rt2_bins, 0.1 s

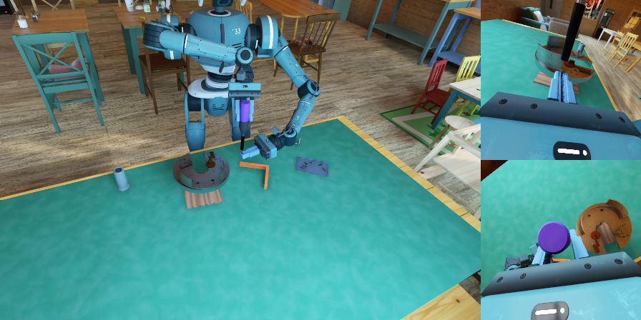R 534 29 322, 58 -5 -82, -9 -100 -1, 35. L 527 41 144, 25 -95 -17, -97 -25 0, 3. Base. Camera 1368 -167 876, -73 17 -66, 18 98 6

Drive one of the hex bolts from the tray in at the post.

0 128 128 125 128 128 128 253 128 128 128 128 128 128 255 128 128 128
